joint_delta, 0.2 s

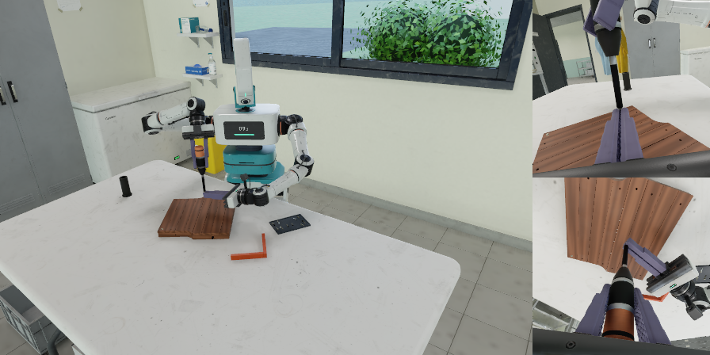R joints 108 35 -74 102 -96 93 -127, 532 -108 247, 52 13 -84, -25 97 0, 36. L joints 71 15 -76 52 -25 69 -92, 526 -101 106, -26 -96 -12, -96 27 0, 2. Torso joints 197. Base. Camera 1914 384 875, -89 -14 -44, -14 99 -4

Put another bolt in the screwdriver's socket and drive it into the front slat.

R499499499498501500500464 L499500503501504500498498 B500500500
